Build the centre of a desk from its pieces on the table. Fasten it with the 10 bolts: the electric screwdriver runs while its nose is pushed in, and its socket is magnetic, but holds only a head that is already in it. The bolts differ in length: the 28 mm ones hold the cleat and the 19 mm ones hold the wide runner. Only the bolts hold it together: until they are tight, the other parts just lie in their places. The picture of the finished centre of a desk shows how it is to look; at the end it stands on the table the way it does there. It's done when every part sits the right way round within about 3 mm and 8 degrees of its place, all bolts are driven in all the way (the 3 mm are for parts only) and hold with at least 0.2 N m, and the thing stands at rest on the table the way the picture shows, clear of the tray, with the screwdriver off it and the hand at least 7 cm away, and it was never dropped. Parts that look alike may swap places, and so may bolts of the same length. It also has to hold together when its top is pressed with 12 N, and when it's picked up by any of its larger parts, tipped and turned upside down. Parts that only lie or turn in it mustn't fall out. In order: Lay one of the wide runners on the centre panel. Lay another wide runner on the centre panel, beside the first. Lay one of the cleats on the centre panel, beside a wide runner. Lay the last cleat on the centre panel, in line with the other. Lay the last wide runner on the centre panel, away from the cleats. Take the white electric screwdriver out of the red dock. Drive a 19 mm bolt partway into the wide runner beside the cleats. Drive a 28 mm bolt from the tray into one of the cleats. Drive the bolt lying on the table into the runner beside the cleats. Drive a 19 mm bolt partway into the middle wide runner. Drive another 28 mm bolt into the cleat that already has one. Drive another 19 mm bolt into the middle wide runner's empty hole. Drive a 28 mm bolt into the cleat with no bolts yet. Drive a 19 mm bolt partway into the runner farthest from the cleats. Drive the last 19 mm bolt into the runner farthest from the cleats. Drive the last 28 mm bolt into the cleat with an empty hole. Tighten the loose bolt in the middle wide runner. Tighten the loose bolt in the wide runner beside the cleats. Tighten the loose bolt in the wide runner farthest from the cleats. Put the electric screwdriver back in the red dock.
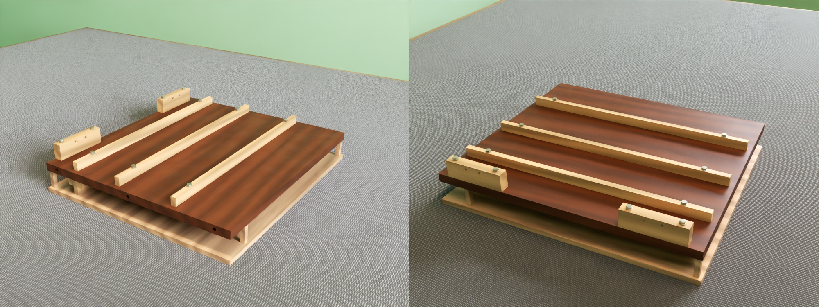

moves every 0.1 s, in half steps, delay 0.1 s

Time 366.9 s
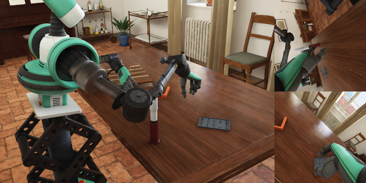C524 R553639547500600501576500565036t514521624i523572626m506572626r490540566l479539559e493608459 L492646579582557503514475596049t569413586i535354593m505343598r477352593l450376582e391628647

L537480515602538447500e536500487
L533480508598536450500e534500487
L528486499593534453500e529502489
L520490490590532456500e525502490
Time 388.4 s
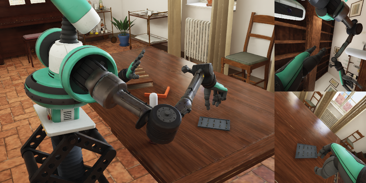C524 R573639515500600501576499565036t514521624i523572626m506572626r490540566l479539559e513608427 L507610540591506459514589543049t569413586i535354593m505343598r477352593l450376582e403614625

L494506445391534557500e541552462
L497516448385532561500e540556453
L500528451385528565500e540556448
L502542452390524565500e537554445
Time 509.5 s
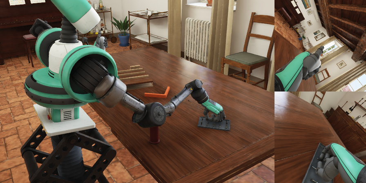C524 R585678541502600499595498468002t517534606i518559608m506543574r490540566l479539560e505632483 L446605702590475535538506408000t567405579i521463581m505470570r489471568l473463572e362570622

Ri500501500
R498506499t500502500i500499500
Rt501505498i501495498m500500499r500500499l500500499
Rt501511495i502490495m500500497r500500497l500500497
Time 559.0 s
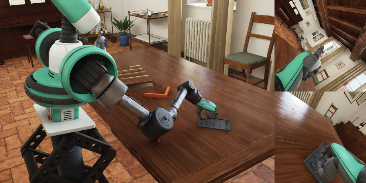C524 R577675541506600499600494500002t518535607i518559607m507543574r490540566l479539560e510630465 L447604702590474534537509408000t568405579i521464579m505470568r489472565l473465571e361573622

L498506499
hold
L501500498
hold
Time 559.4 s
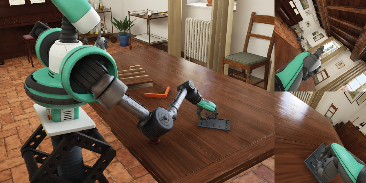C524 R577675541506600499600494500002t518535607i518559607m507543574r490540566l479539560e510631465 L447606702590474534537509408000t568405579i521464579m505470568r489472565l473465571e362573622

hold
hold
hold
hold
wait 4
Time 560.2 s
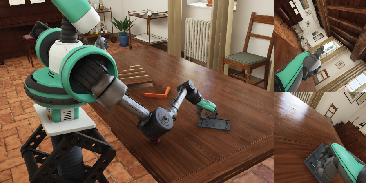C524 R577675541506600499600494500002t518535607i518559607m507543574r490540566l479539560e510630465 L447606702590474534537509408000t568405579i521464579m505470568r489472565l473465571e362574622

hold
hold
hold
hold
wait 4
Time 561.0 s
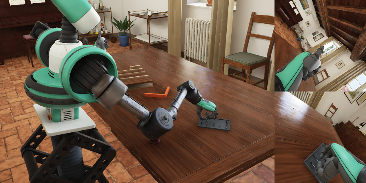C524 R577675541506600499600494500002t518535607i518559607m507543574r490540566l479539560e510630465 L447606702590474534537509408000t568405579i521464579m505470568r489472565l473465571e362574622

hold
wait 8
L500496500
L500494500
hold
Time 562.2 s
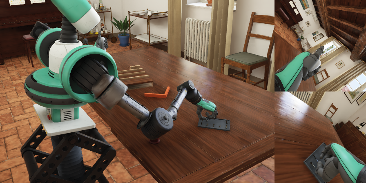C524 R577675541506600499600494500002t518535607i518559607m507543574r490540566l479539560e510630465 L447606702590474534537509408000t568405579i521464579m505470568r489472565l473465571e362574622

hold
L498498499
L498500499
L498502499
L501504498
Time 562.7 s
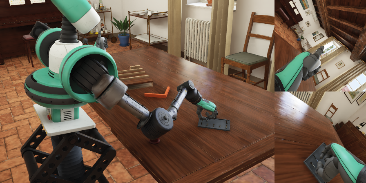C524 R577675541506600499600494500002t518535607i518559607m507543574r490540566l479539560e510630465 L446606702590474534537509408000t568405579i521464579m505470568r489472565l473465571e362573622

L501506498
L501506498
L500504500
L499502497
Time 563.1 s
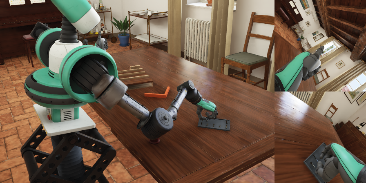C524 R577675541506600499600494500002t518535607i518559607m507543574r490540566l479539560e510630465 L447607702590474534537509408000t568405579i521464579m505470568r489472565l473465571e362575623

hold
L501500498
L501500498
L501502498
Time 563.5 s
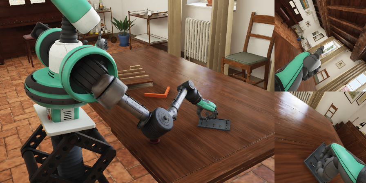C524 R577675541506600499600494500002t518535607i518559607m507543574r490540566l479539560e510630465 L447608702590474534537509408000t568405579i521464579m505470568r489472565l473465571e362575623

L501502498
L500502500
hold
hold
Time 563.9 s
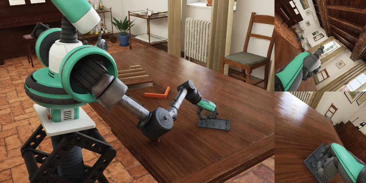C524 R577675541506600499600494500002t518535607i518559607m507543574r490540566l479539560e510630465 L447609702590474534537509408000t568405579i521464579m505470568r489472565l473465571e363575623

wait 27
L501494498
hold
L503494499
hold
hold
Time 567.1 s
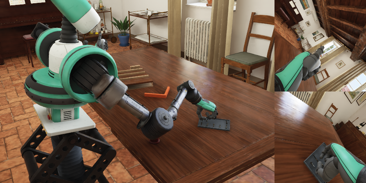C524 R577675541506600499600494500002t518535607i518559607m507543574r490540566l479539560e510631465 L447608702590474534537509408000t568405579i521464579m505470568r489472565l473465571e362575623

hold
L501498498
L501500498
L501502498
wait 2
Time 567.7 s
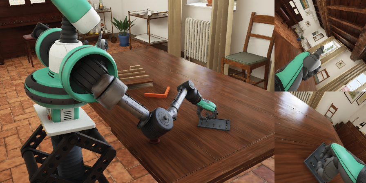C524 R577675541506600499600494500002t518535607i518559607m507543574r490540566l479539560e510630465 L447609702590474534537509408000t568405579i521464579m505470568r489472565l473465571e363576623

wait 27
L500496500
L498492499
hold
L498494499
hold
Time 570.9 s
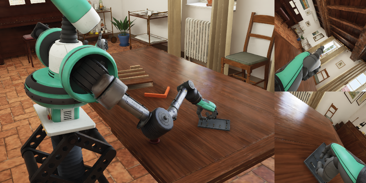C524 R577675541506600499600494500002t518535607i518559607m507543574r490540566l479539560e510630465 L447608702590474534537509408000t568405579i521464579m505470568r489472565l473465571e362575623

hold
L500498500
L500500500
hold
L498500499
hold
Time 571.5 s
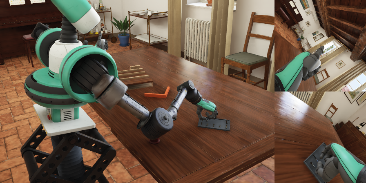C524 R577675541506600499600494500002t518535607i518559607m507543574r490540566l479539560e510631465 L447608702590474534537509408000t568405579i521464579m505470568r489472565l473465571e363575623

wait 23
L501498498
L501496496
L499496496
hold
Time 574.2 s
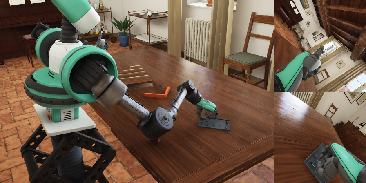C524 R577675541506600499600494500002t518535607i518559607m507543574r490540566l479539560e510631465 L447609702590474534537509408000t568405579i521464579m505470568r489472565l473465571e362575623

L499500497
hold
L498502499
hold
